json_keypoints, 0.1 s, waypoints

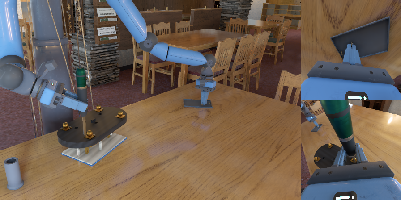R 528 -103 222, 38 81 -44, 91 -42 0, 30. L 377 633 15, 1 0 -100, -94 -33 -1, 2. Base. Camera 1291 -403 573, -74 55 -38, 58 81 3
{"right": {"points": [482.7, -200.3, 275.3, 505.6, -92.1, 222.5, 550.8, -113.2, 222.4]}, "left": {"points": [376.2, 633.1, 135.0, 367.0, 629.5, 14.9, 387.5, 636.8, 15.1]}, "base": [0.0, 0.0, 0.000]}

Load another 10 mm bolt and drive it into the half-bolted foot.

{"right": {"points": [483.4, -199.4, 269.9, 519.6, -97.9, 216.2, 537.8, -106.4, 216.2]}, "left": {"points": [376.9, 633.9, 132.8, 368.6, 630.4, 12.7, 387.5, 637.3, 12.9]}, "base": [0.1, 0.4, 0.000]}
